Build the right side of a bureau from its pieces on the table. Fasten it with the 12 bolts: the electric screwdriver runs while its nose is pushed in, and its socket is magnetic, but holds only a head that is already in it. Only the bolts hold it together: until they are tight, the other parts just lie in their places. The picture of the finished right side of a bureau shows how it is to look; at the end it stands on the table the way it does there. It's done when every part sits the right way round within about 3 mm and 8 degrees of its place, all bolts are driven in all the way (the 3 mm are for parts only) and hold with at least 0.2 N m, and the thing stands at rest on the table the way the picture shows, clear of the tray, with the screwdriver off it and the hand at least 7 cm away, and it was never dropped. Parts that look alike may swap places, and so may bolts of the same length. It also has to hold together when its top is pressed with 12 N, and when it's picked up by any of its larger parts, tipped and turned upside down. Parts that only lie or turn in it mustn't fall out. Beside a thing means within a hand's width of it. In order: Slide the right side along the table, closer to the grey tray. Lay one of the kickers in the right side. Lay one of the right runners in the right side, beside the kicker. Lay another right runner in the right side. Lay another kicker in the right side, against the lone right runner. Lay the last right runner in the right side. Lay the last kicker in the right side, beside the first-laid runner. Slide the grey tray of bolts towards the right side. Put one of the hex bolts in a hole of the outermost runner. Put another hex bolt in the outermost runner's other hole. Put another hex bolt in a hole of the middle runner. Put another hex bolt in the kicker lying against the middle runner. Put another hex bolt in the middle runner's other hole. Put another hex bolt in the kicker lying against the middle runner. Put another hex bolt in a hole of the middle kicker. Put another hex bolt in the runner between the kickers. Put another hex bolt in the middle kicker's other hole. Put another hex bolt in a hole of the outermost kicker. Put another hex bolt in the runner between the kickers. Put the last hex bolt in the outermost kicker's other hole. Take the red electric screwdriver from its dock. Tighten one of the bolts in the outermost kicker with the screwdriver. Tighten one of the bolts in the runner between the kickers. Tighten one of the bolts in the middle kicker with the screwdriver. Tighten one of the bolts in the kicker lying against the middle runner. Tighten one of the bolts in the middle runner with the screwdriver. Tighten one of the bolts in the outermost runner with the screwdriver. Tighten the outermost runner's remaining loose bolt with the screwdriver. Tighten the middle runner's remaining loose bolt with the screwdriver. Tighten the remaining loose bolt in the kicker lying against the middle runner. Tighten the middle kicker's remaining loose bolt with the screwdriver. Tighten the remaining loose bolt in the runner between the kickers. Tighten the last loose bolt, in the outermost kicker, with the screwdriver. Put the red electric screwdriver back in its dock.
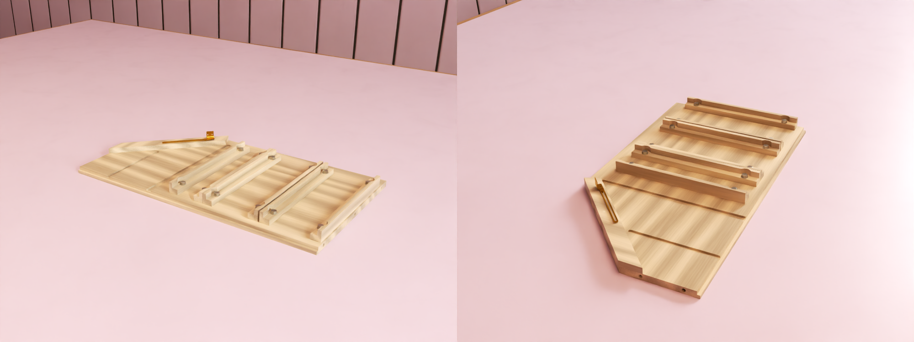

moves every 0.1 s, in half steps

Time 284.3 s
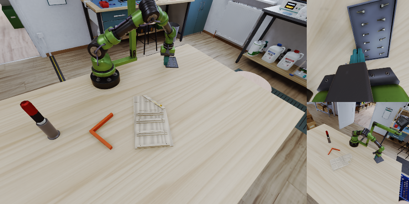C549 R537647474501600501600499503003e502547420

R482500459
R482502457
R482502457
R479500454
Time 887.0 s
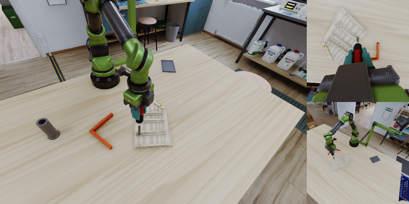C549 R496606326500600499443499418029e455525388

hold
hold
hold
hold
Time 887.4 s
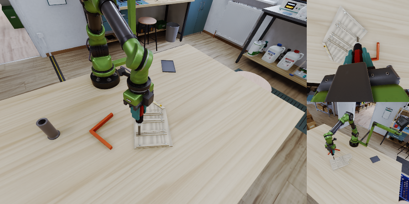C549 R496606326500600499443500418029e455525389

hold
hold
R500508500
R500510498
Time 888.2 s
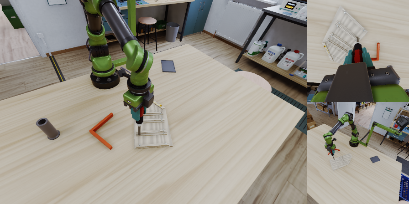C549 R496607326500600500443500418029e455526388

hold
hold
hold
hold
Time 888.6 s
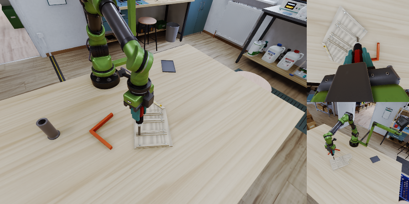C549 R496607326500600500443500418029e455526388

R500510500
hold
hold
hold
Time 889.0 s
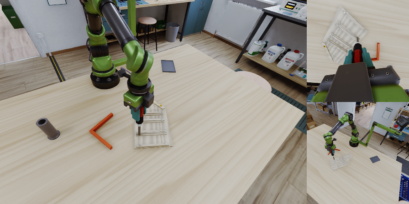C549 R496607326500600500443500418029e456526388

R498510500
hold
hold
R500510500
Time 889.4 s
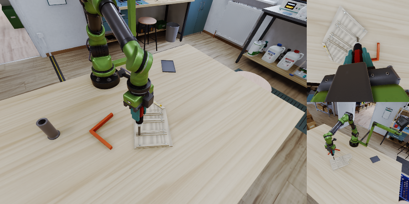C549 R496608326500600500443500418029e455526388

hold
hold
hold
hold
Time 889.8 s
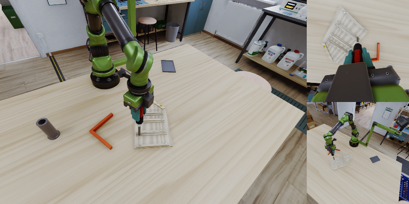C549 R496608326500600500443500418029e456526388

R500510500
hold
hold
R500510500
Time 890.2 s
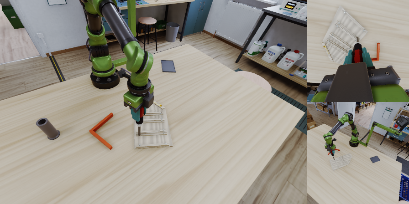C549 R496608326500600500443500418029e456526387

hold
hold
hold
hold
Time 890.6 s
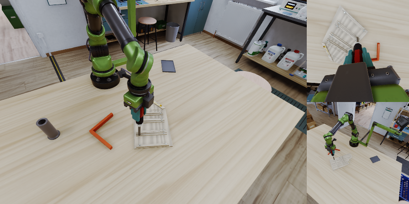C549 R496608326500600500443500418029e456526387

R498510500
hold
R500510500
R500510500
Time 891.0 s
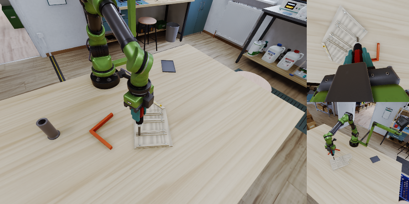C549 R496608326500600500444500417029e456526387

hold
hold
hold
hold
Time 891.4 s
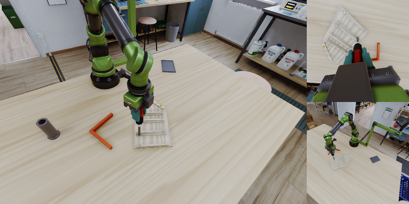C549 R496608326500600500443500418029e456526387

R498512500
hold
hold
hold
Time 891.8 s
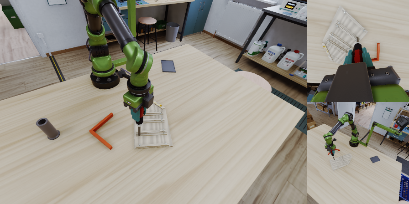C549 R496608326500600500443500418029e455526387

hold
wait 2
R500508500
R498498500
R495494497501500498500
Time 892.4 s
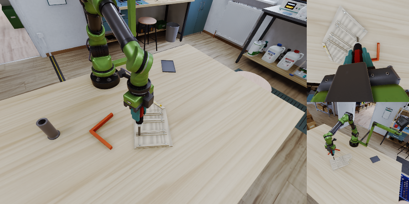C549 R496607326500600500443500418029e455526388

R491498490507500494500
R488502482511500493500
R485502479514500490500
R482504476516500490500
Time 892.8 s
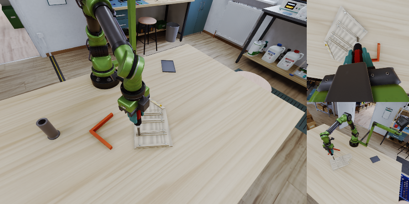C549 R494607323506599508443511418029e454528383

R482506476516500490500
R482506476516500490500
R481508474516500488500
R481508474516500488500
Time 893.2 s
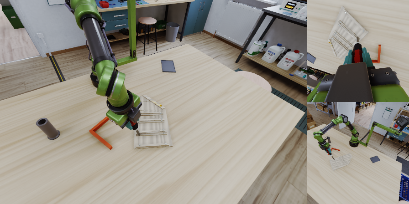C549 R490608318516596523445528421029e451533374

R484510477514500490500
R487508480512500491500
R490506484511500493500
R493500489507500494500
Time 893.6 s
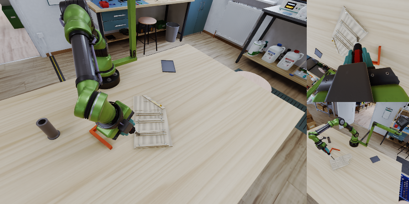C549 R487610314524591534448541425029e449540366

R496488493
R503476495495500503500
R512470497488500509500
R522472499480500513500
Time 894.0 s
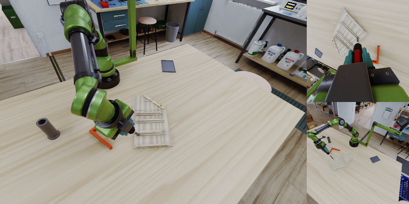C549 R488606312522593531447537424029e450539367

R529476499475500516500
R531480501474500519500
R533486500474500519500
R531490499476500518500
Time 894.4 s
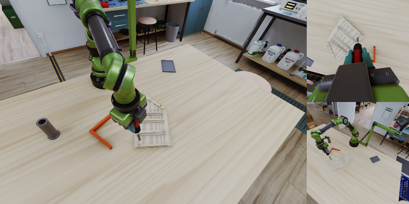C549 R494602312509599512444514418029e456534375

R527494502479500515500
R519496502484500510500
hold
hold
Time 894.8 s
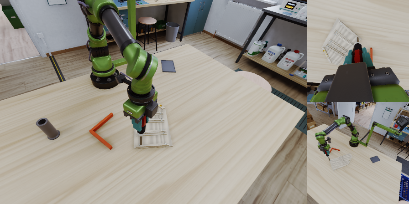C549 R499602313500600500443500418029e459532379

hold
hold
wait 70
R500500500
R495506503
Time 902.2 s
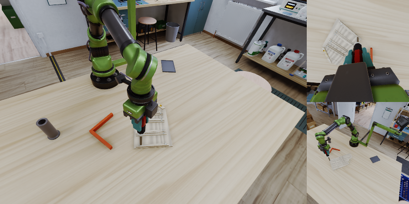C549 R498602313501600500443501418029e459532379

R492510508
R494510508
R497510503
R498506500
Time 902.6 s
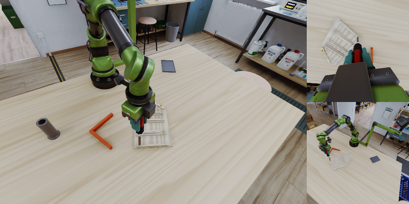C549 R497605314501600500443501418029e458531379

hold
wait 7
R498500500
hold
R500502500
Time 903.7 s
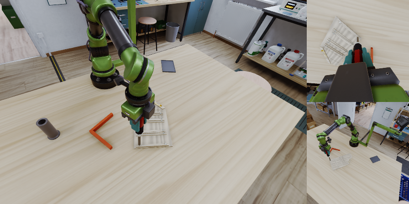C549 R497605314501600500443501418029e458531379

R500502500
R500502500
R500502500
R500504500
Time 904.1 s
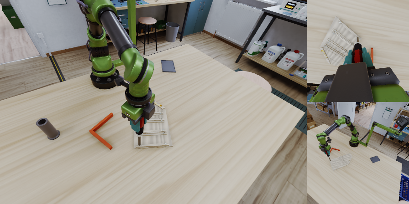C549 R497606314501600500443501418029e458531379

hold
R500502500
R500504500500500502500
hold
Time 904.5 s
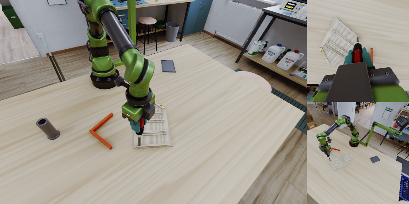C549 R497606314500600500443500418029e458531379

hold
hold
R498506500
hold
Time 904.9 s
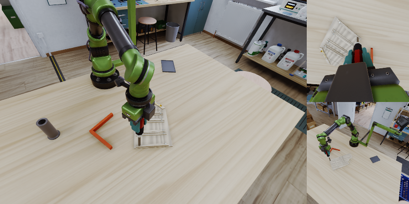C549 R497606314500600500443500418029e458531379

hold
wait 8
R500506498
hold
hold
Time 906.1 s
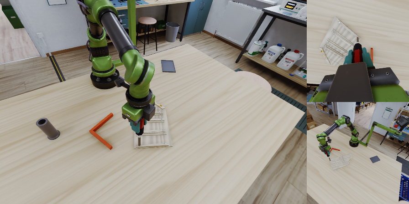C549 R497606313500600500443500418029e459532379

R498506500
hold
R498508500
hold
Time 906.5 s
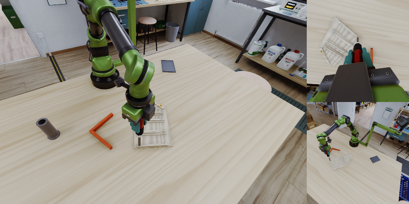C549 R497606314500600500443500418029e458532379

hold
hold
hold
hold
